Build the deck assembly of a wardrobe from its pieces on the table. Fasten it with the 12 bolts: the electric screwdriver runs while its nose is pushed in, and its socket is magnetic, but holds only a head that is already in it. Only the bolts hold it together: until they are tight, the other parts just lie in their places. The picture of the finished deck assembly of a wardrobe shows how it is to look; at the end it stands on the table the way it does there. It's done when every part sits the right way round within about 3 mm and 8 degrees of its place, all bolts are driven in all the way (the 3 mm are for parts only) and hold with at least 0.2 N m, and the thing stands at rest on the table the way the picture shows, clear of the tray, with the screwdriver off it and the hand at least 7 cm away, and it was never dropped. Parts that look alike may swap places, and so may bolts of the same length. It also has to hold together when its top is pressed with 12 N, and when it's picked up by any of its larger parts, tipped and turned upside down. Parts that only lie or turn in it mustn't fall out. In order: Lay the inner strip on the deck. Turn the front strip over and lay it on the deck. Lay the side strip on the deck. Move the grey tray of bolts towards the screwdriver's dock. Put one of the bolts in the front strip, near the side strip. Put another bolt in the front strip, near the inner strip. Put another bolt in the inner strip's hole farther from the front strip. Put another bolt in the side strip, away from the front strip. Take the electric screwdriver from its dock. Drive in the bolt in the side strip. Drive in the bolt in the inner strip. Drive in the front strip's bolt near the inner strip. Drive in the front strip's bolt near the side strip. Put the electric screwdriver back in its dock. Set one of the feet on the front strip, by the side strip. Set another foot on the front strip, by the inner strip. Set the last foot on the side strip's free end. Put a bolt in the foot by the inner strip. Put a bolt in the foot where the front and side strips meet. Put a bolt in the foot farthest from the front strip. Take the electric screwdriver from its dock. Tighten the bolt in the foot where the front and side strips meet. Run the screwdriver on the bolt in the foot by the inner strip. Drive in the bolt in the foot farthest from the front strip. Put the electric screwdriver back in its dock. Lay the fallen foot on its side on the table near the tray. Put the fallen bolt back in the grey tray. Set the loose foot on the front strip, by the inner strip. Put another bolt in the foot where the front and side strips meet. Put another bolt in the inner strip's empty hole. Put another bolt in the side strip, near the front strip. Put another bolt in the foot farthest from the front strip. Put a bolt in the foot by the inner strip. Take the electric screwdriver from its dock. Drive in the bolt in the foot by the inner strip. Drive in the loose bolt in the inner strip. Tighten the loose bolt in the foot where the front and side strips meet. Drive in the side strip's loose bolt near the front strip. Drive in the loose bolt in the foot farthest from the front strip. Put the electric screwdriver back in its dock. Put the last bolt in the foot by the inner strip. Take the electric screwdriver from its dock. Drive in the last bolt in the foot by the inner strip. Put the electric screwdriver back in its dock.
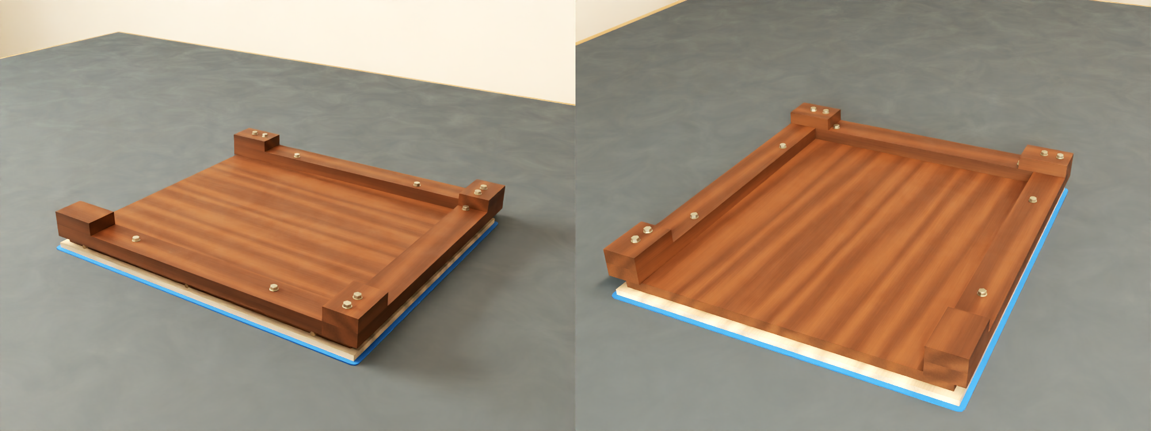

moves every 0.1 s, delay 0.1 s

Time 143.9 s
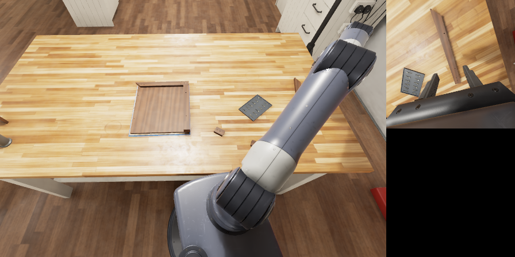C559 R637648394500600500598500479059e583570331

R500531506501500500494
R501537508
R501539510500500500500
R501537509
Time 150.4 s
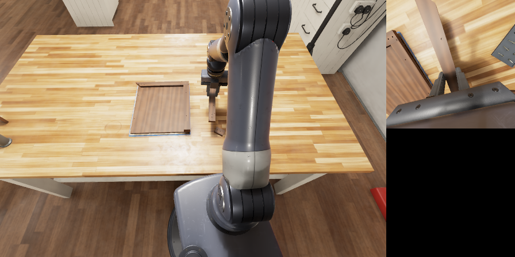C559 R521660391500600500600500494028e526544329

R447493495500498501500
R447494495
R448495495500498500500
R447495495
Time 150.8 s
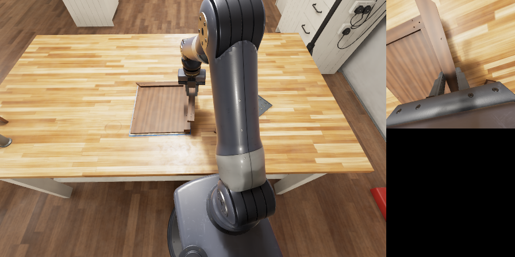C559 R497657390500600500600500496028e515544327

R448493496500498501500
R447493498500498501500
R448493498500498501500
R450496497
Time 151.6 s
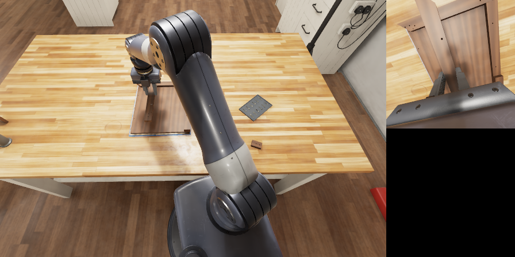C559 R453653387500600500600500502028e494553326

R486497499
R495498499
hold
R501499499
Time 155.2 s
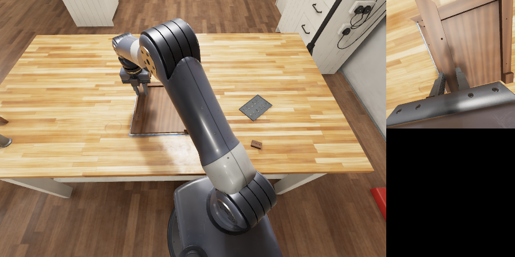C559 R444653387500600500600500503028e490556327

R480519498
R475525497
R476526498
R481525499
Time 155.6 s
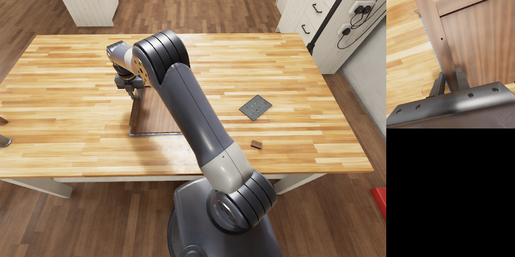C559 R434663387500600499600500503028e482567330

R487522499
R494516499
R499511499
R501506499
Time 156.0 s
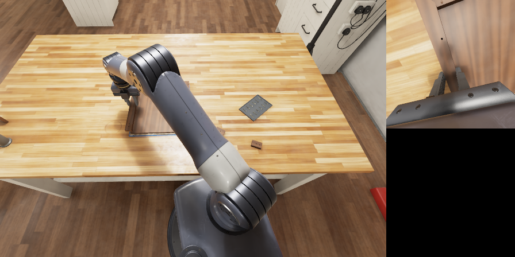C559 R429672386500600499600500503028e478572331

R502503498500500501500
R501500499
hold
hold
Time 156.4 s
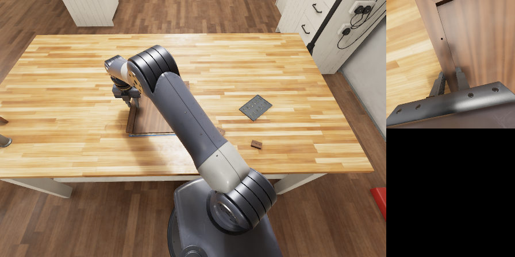C559 R429674386499600500600501503028e478573331

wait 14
R501500499
R502501500
R502502500
R502503501
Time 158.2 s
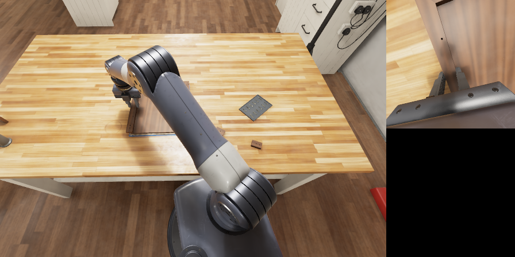C559 R430675386499600500600501503028e478573332

R502503500500499500500
R501502500
R501501500
hold
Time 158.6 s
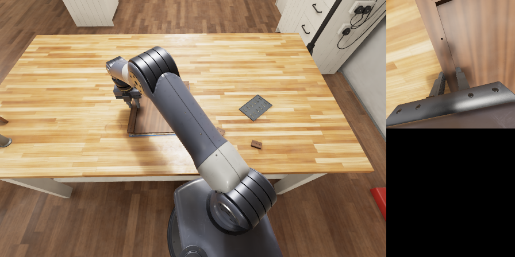C559 R430676387500600499600500503028e478574332

R501501499
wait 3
R501501499500501500500
R501501499500502500500
R501500499500503500500
hold
R502499499500502500500
hold
hold
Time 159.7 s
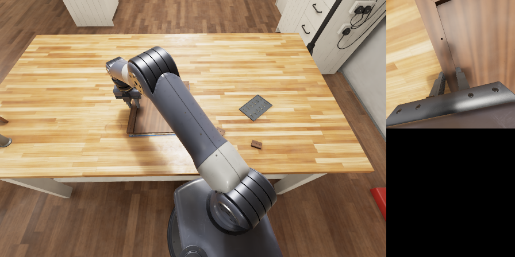C559 R430676387499600500600501502028e478574332

R502499499500500500500
R502499499500499500500
hold
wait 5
R502499499500499499515
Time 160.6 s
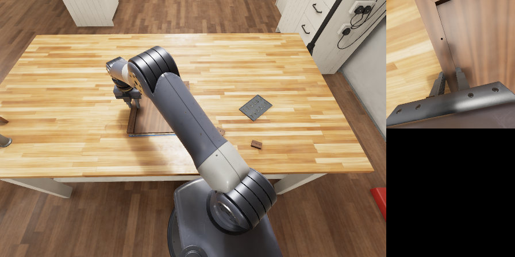C559 R430676387499600500600501502028e478574332

R502498500500499500511
hold
hold
R500497499
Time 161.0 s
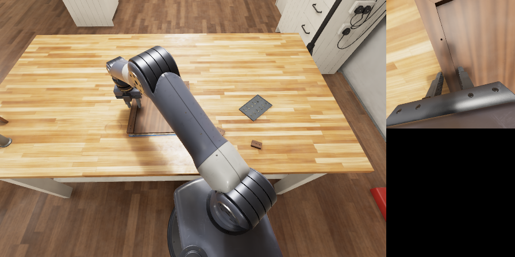C559 R430676387499600500600501503039e478574332

R501495498
R501490497500501500515
R501483496
R501474494500500500526
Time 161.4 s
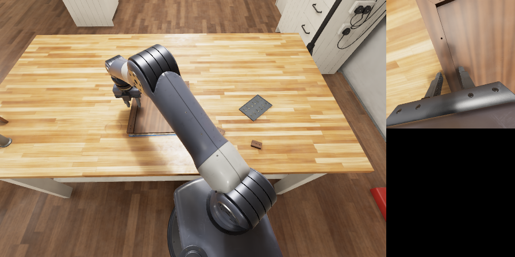C559 R430673386499600500600501502046e479572331

R502466492
R502463491
R501464492
R500470493
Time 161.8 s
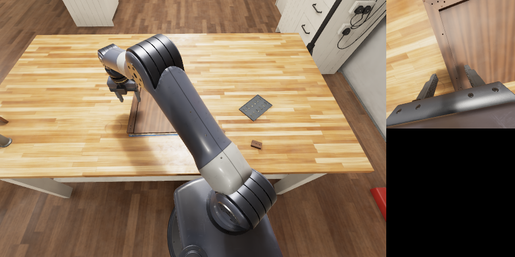C559 R430658383499600500600501503067e481564327

R500479495
R500487497
hold
hold
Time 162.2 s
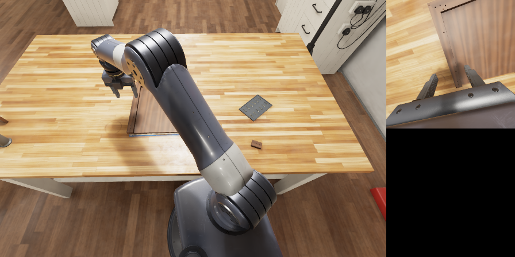C559 R430651381499600500600501503067e483559324

hold
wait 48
R503498500500500500504
R508499500500501500500
R515499501500502500503
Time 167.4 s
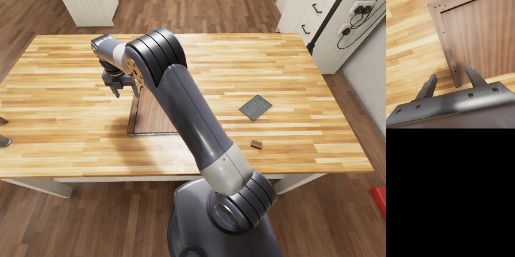C559 R430650382499600500600501503071e483559324

R525501502499504500500
R534502502498506500503
R544502502498507499500
R550501502498508499503
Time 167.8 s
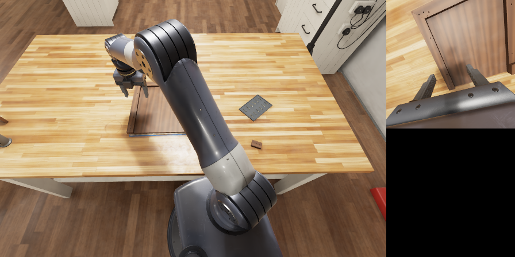C559 R442651382500600498600500495077e488555324

R552500502497508499500
R552500501497508499503
R553500500497508500500
R554500501497508500503
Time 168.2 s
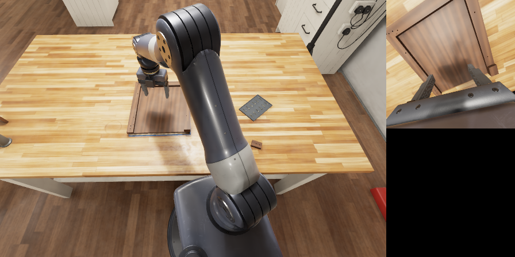C559 R465652383500600494599499483083e499549325

R552500503497508500500
R551501504497509500503
R552501504497509500500
R551502503497508500503
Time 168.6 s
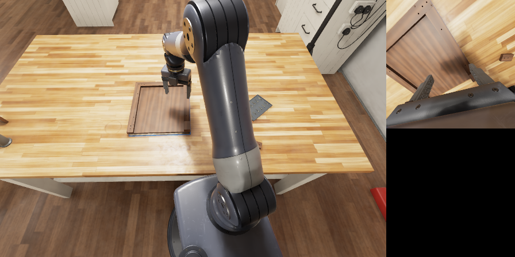C559 R487653385498599489595499470089e510545326

R549503501497508500500
R549504500497508501503
R551503502497509501500
R551501504497508501503
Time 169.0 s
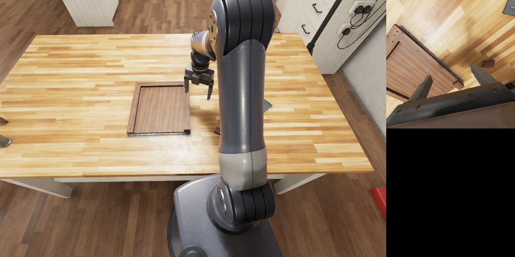C559 R509654386495599485591499459095e521544328

R550500504498508501500
R550500504498508501503
R550501504498508501500
R549502504497509501503
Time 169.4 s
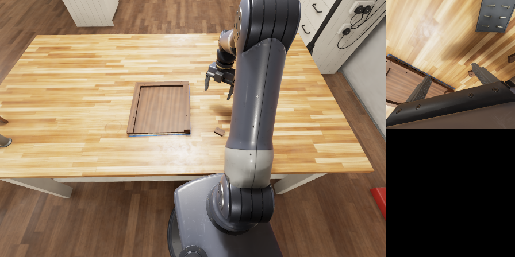C559 R531655388491598482585499447101e533546331

R549500504497509501500
R550499504498508502503
R549501504499508502500
R549503505498508502503
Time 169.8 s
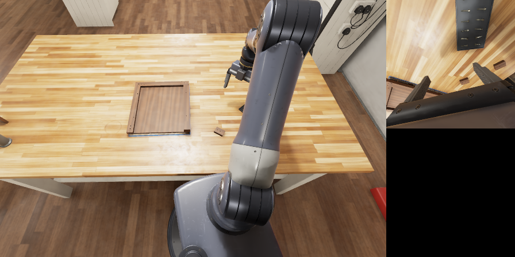C559 R553655390485597480578499437107e545549333

R549502504498508502500
R548502503498509502500
R542501502499508502500
R535501501499506501500
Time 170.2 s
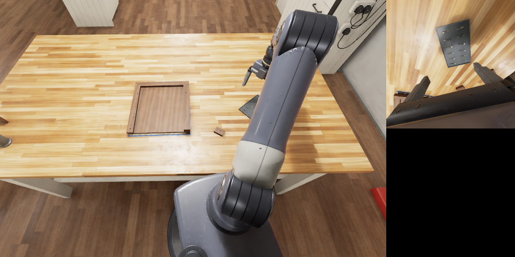C559 R574656392479596480569500427110e557556336

R526501500500504501500
R515501500500502501500
R507500500
hold
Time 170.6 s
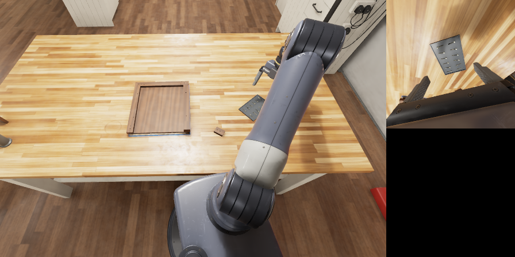C559 R584657393476595480565501424110e565561337

hold
hold
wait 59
R499503499501500498500
R498508498503500496500
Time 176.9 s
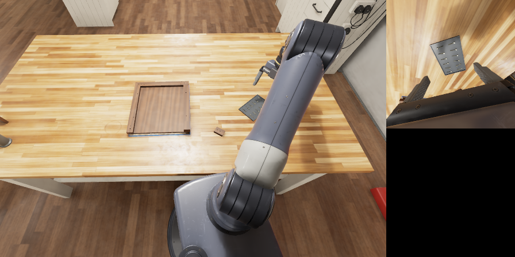C559 R584657393476595480565501424110e565561337

R495515495506500494500
R493522492508500491500
R492526492509500489500
R492527493510500488500
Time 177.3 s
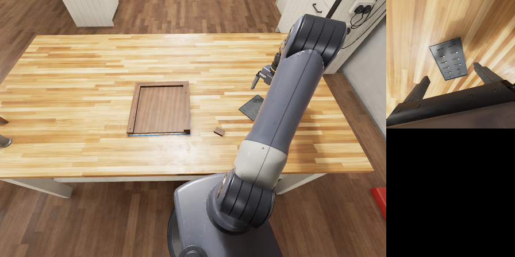C559 R582665391487599489565500424110e560556335

R494524495508500491500
R497521497506500494500
R499517498
R498513498501500499500
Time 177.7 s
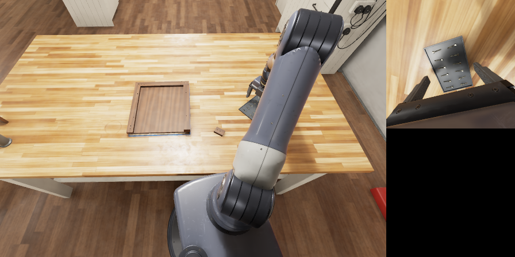C559 R580675389499600499564500424110e558555335

R499509499
R500506499
hold
hold
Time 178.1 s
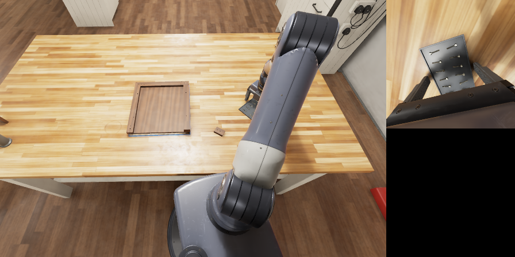C559 R580680389500600500564500424110e559557337

R500499500500500500476
hold
hold
hold
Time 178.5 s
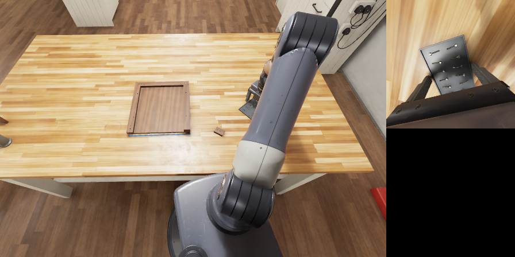C559 R580680389500600500565500424096e559557337

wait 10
R500497499
R500494499
R500485499
R500474499
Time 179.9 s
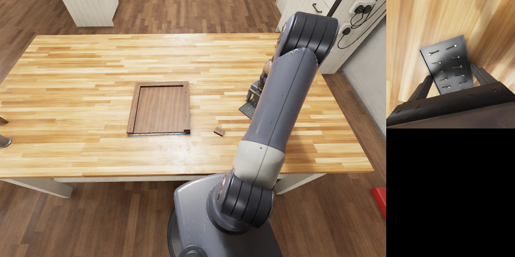C559 R580679388500600500565500424096e558556336

R501464499
R501462499
R501469500
R500480500
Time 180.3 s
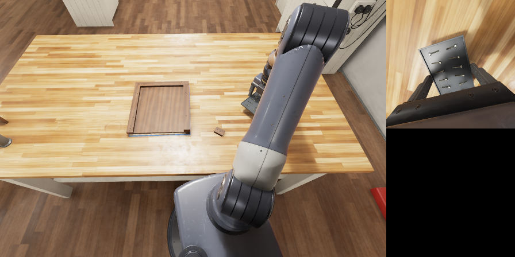C559 R580667388500600500565500424096e556550331

R500488500
hold
hold
hold
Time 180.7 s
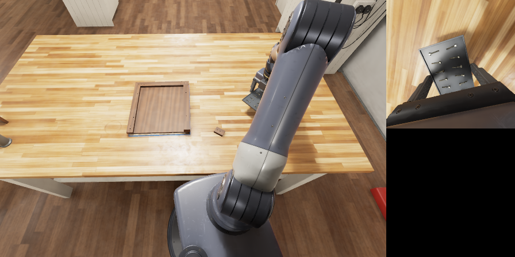C559 R580662389500600500565500424096e556548329

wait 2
B500502500
B502509500
B504519500
R498496499500500499500 B506529500
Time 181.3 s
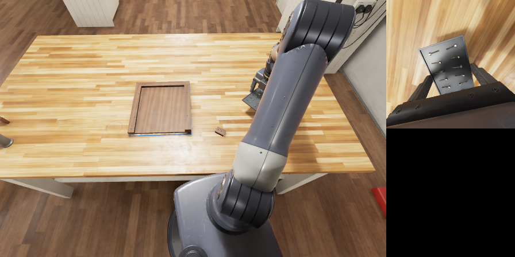C559 R578662389499600500565500424096e555548329

B508537501
B509545501
B510552500
B512558500
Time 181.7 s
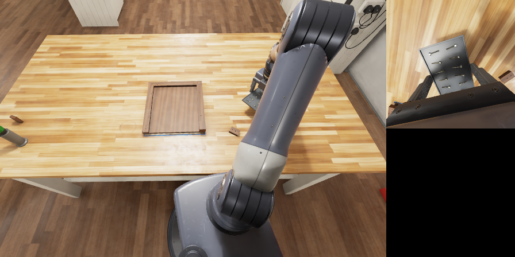C559 R579664391500600500566500425096e558550331

B513563501
B513564501
B513567500
B513566501
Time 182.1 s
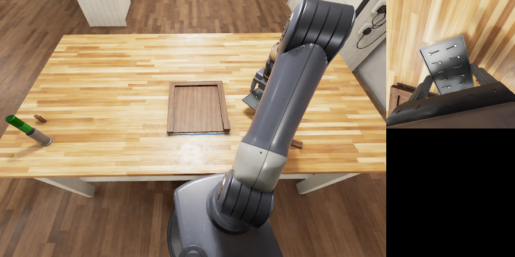C559 R573662388500600500565500424096e548548328

B513565501
B513561501
B511555500
B510548500
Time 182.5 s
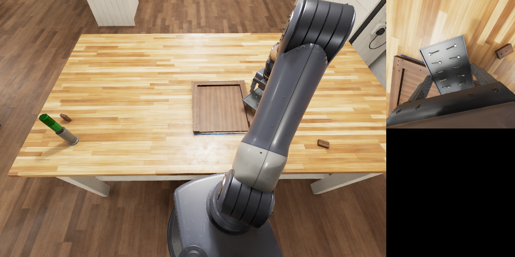C560 R573668390500600500565500424096e553554330

B509542500
B507534501
B505524501
B503515500
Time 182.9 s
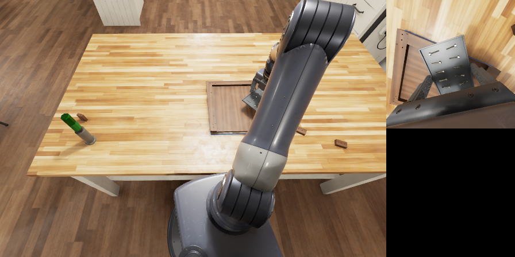C559 R576663386500600500564500423096e552550326

hold
hold
hold
hold
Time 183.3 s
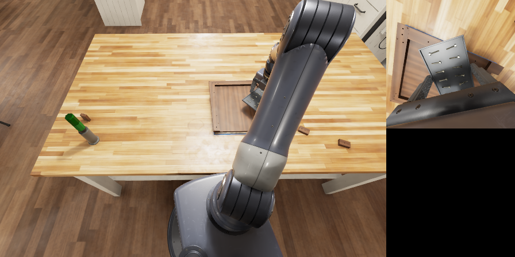C559 R581659390500600500565500424096e557546330

hold
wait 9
R499496499
R496497498500499500500
R491497497500497500500
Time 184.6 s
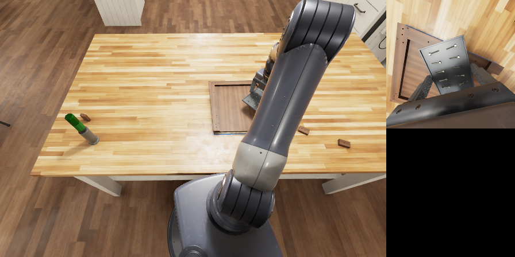C559 R581659390500600500565500424096e557546330

R485498496500495500500
R479499495500494500500
R472499493500492500500
R468499492500491500500
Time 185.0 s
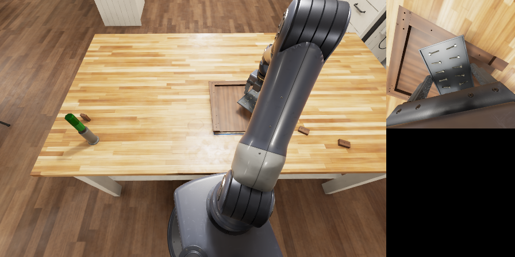C559 R573660389500600500571500430096e554544330

R464499492500490500500
R463500492500490500500
R463499492500489501500
R463498492500489501500
